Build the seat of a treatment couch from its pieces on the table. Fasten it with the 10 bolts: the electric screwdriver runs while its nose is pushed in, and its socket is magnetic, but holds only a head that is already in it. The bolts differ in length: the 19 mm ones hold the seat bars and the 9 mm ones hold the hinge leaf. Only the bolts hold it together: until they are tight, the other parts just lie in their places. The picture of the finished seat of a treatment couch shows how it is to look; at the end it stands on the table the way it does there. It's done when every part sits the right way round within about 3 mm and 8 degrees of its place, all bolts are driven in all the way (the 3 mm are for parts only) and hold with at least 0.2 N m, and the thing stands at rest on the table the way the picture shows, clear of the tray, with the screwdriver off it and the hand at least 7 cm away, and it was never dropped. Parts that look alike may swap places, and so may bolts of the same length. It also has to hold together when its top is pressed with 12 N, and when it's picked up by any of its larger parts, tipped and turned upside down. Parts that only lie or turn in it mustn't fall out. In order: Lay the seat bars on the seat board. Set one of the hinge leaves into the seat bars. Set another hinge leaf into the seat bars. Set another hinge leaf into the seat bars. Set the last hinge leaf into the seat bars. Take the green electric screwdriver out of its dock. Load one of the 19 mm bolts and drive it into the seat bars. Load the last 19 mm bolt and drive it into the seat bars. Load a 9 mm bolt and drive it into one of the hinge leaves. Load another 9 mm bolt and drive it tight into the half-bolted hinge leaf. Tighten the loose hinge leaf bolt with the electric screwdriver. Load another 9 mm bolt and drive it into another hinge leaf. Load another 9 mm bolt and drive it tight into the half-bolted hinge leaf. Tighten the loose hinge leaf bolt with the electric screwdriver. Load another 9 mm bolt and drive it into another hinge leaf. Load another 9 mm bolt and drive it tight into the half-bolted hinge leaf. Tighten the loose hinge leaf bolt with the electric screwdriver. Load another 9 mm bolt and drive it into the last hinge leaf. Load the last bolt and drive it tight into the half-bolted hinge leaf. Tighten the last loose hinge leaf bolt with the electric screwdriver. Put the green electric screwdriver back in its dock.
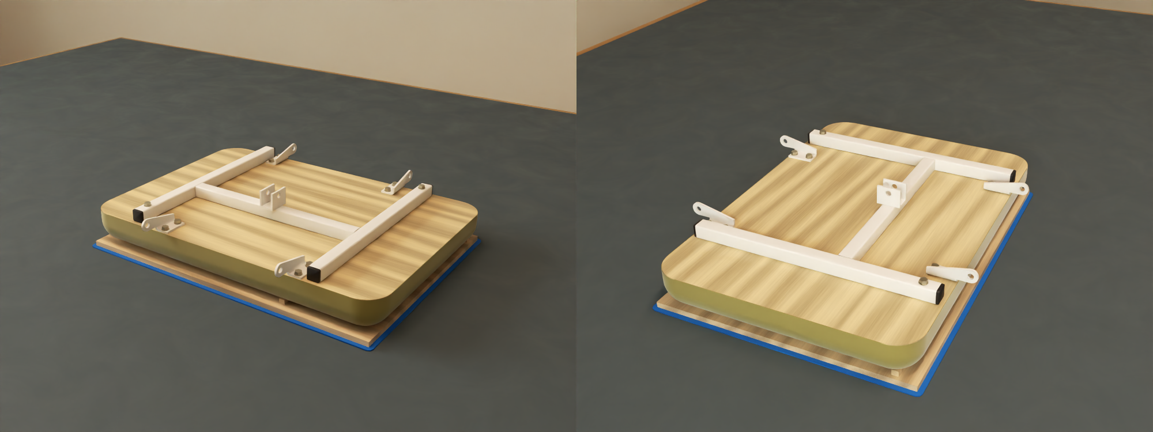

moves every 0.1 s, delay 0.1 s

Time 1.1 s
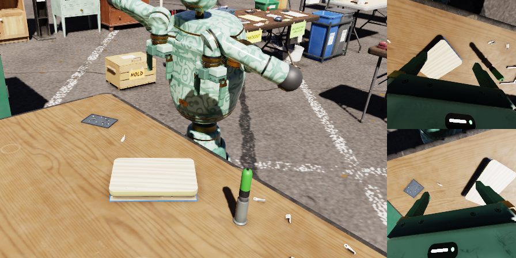C528 R475630617500600500567500426110e426567669 L523634565500600500567500426110e590605557

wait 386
B499500500
B490503500
B478506500
R504498502 L504499502 B471508500
B473507500
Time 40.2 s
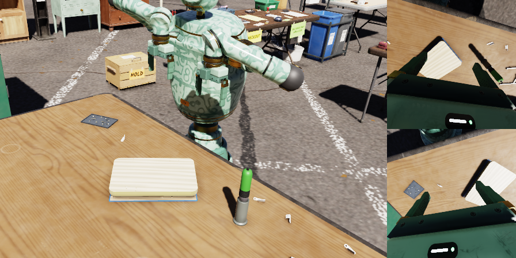C528 R478631618500600500567500426110e430567671 L526634566501600500567500426110e594605559

B484504500
B495503499
B499506497
B499512495
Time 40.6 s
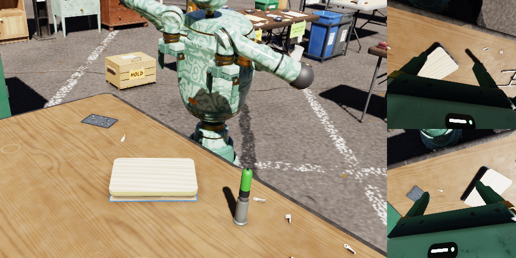C528 R486630622500600500567500426110e437567675 L534634571500600500567500426110e601605562

B498518494
B497524492
B497529489
B496533487
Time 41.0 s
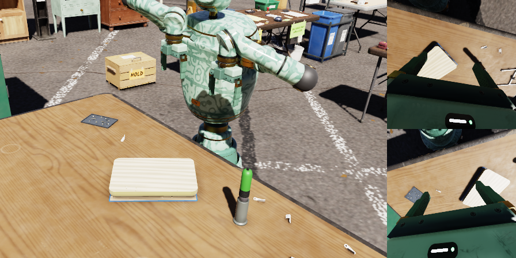C528 R490630619500600500566500425110e442567672 L537634566500600500566500425110e604605556

B496537485
B495541484
B495545483
B495548482
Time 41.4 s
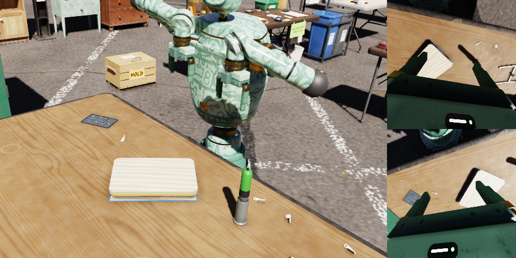C528 R498630611500600500563500422110e453567666 L543634556500600500562500422110e610605544

B495550481
B494552481
B494552480
B494552480
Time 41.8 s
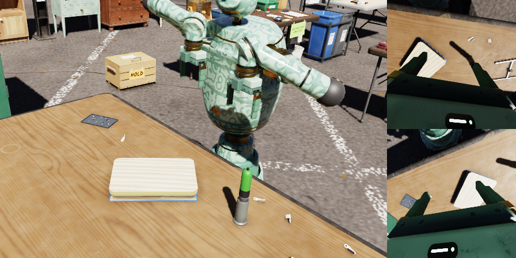C528 R510630599500600500558500419110e467567657 L552634542500600500558500419110e617605526

B494552481
B494551481
B494549481
B495546482
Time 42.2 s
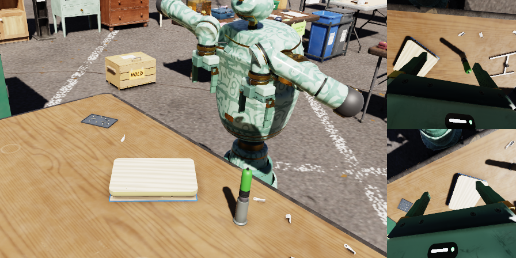C528 R521630586500600500553500416110e482567647 L560634527500600500553500415110e624605508

B495544484
B495540485
B496536486
B497531488
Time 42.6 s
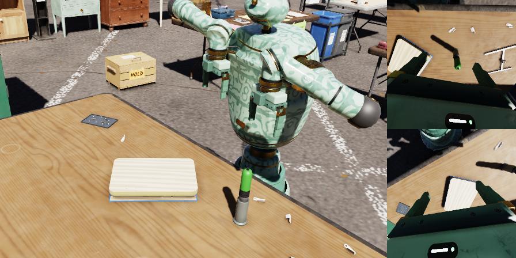C528 R530630575500600500549500413110e494567637 L566634514500600500549500413110e629605491

B497526490
B497521492
B498516494
B499510497
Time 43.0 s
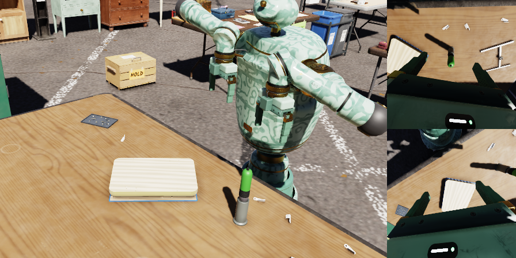C528 R535630568500600500547500412110e501567631 L569634506500600500546500411110e631605481

hold
hold
hold
hold
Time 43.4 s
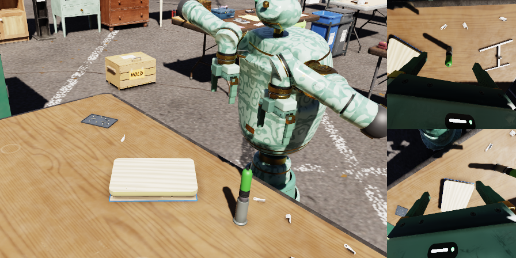C528 R536630566500600500546500411110e502567630 L570634504500600500546500411110e632605479

hold
hold
R500500501 L500499501
hold
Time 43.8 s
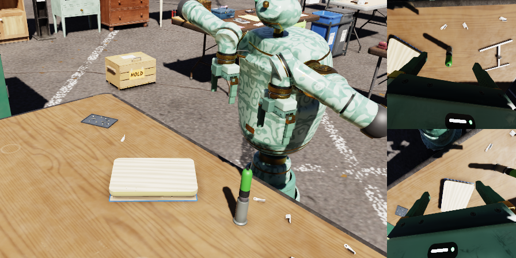C528 R536630566500600500546500411110e502567630 L570634504500600500546500411110e632605479

hold
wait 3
R499499501
R495498504500498500500
R488497509499495499500
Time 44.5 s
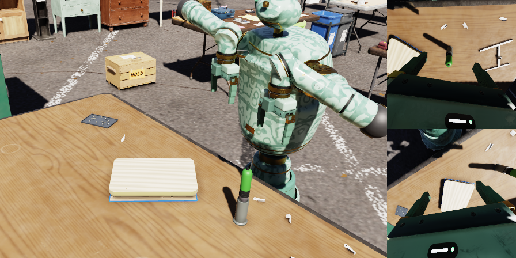C528 R536630567500600500546500411110e502567630 L570634504500600500546500411110e632605479

R481497514499492499500
R474496519498489499500
R468496525498487499500
R463497531498485499500
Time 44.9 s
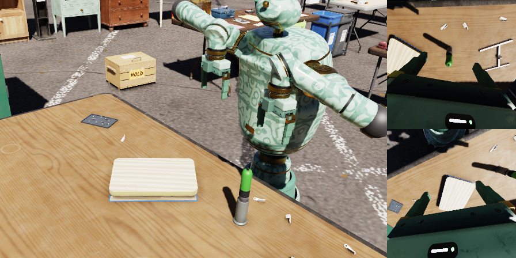C528 R527629573502600498558497418110e496569638 L570634504500600500546500411110e632605479

R461500537498483499500
R460503543498481500500
R460506550498481501500
R462509555499480501500
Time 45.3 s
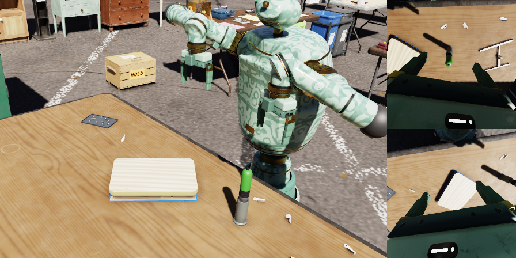C528 R510630589504600494576494436110e488577658 L570634504500600500546500411110e632605479

R466512558499480501500
R470514560500480502500
R475515561501481503500
R482516560502482503500
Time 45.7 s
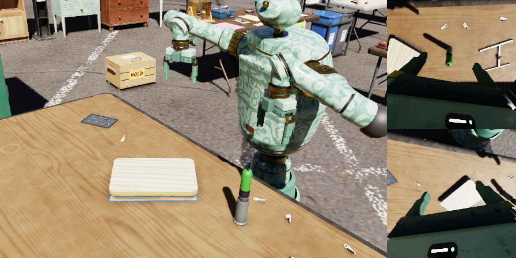C528 R496635613503600493592494460110e487589685 L570634504500600500546500411110e632605479

R488516558502483502500
R492515554503485502500
R496513548503487502500
R499511541503488502500
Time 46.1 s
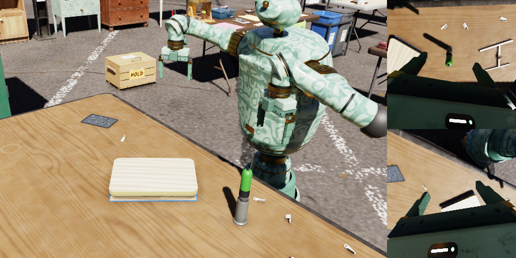C528 R491641636501600496598498483110e496598707 L570634504500600500546500411110e632605479

R501509533503491501500
R501507525503493500500
R501504516502496500500
hold
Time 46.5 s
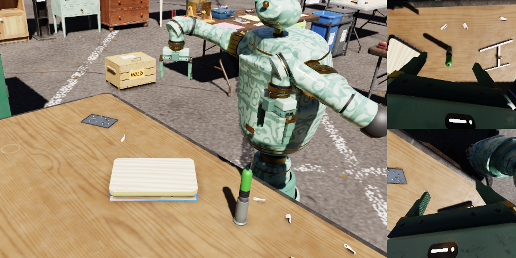C528 R491645649501600499600499495110e505602718 L570634504500600500546500411110e632605479

R501500502
R501500500501500500500
hold
hold
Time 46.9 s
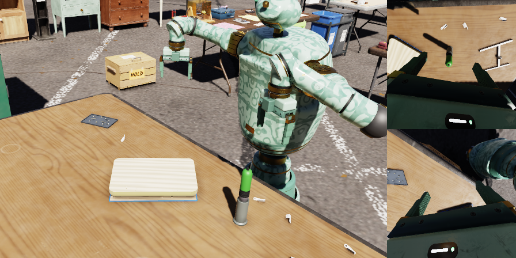C528 R491645650500600500600500496110e506603719 L570634504500600500546500411110e632605479

hold
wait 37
L501501498500500500460
L504506492500498500460
L507512483500496500460
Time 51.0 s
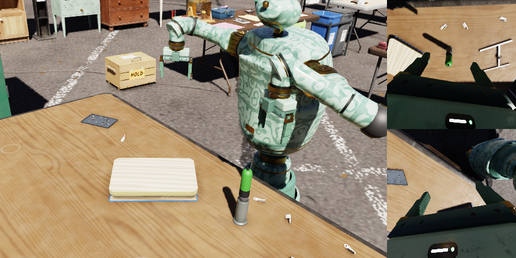C528 R491645650501600500600499496110e506603719 L570634503500600500546500411084e632605479

L511519473500495500468
L513524466500494500500
L514527463500493500500
L514528462499493500500
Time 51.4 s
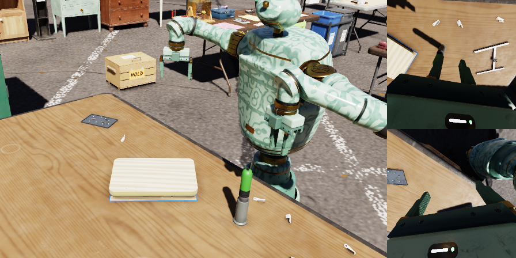C528 R491645650501600500600499496110e506603719 L574643492501600500553500415038e642606482

L515529461499492501500
L516529461499492501500
L516529461500492500500
L515529461500493500500
